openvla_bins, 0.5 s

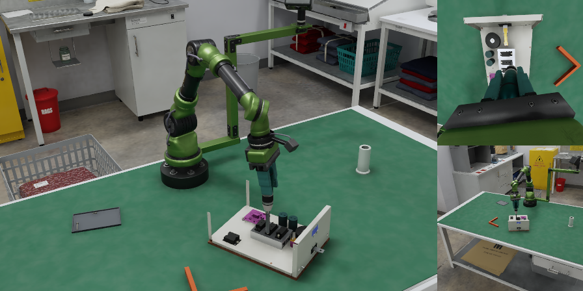R 134 108 1312, 19 90 40, -44 44 -78, 31. Camera 905, -4 -89 -46

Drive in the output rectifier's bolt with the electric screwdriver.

128 132 130 128 128 128 56
